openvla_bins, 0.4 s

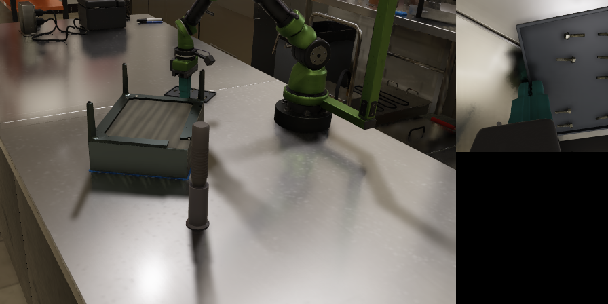R -138 -183 1673, -5 89 45, 32 -41 85, 3. Camera 604, 5 -89 -44

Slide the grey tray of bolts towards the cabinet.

128 131 127 128 127 127 45
